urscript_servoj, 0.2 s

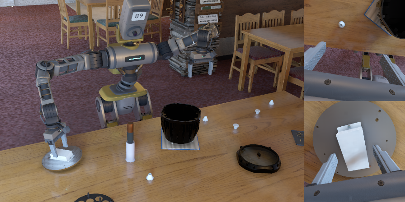R joints 104 74 -124 73 108 -71 -49, 429 -516 61, 3 12 -99, 68 -73 -7, 72. L joints 142 59 -120 111 119 -96 42, 370 270 302, 0 0 -100, -9 -100 0, 110. Torso joints 348. Base. Camera 1844 -751 991, -81 40 -44, 44 90 2
servoj([1.8150, 1.2909, -2.1587, 1.2748, 1.8786, -1.2341, -0.8544]) # right
rq_move(88) # right
servoj([2.4737, 1.0224, -2.0872, 1.9346, 2.0776, -1.6818, 0.7321]) # left
rq_move(0) # left
set_torso([0.348])
set_base([0.000, 0.000, 0.0000])

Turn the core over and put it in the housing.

servoj([1.7765, 1.2802, -2.1585, 1.2638, 1.8890, -1.1974, -0.8618]) # right
